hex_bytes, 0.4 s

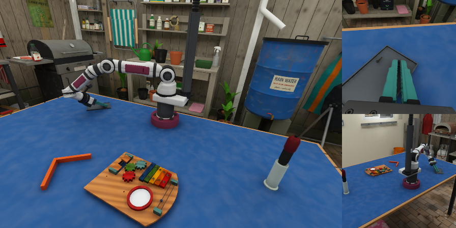R -424 468 986, 47 57 68, 82 0 -57, 6. Camera 485, 3 46 89, 100 -7 0

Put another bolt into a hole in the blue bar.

8218037E9800800800FFF
